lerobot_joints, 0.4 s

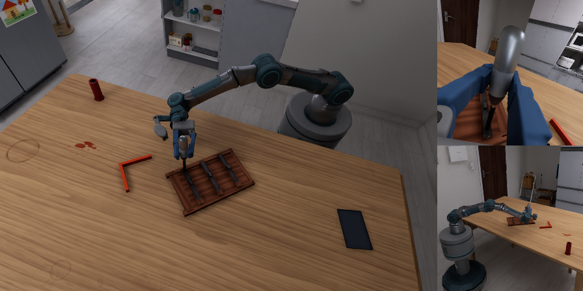R joints 58 66 51 91 81 64, 647 -534 163, 92 40 -5, 40 -92 -1, 29. Torso joints 11. Base. Camera 1109 -304 887, -60 -12 -79, -31 95 9
{"j1.pos": 58.4, "j2.pos": 65.6, "j3.pos": 50.8, "j4.pos": 91.0, "j5.pos": 81.3, "j6.pos": 64.3, "grip.pos": 32, "t1.pos": 11.2, "forward.pos": 0.0, "left.pos": 0.0, "turn_left.pos": 0.0}

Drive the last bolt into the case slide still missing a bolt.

{"j1.pos": 58.3, "j2.pos": 66.0, "j3.pos": 50.6, "j4.pos": 91.0, "j5.pos": 81.3, "j6.pos": 64.1, "grip.pos": 0, "t1.pos": 11.1, "forward.pos": 0.0, "left.pos": 0.0, "turn_left.pos": 0.0}
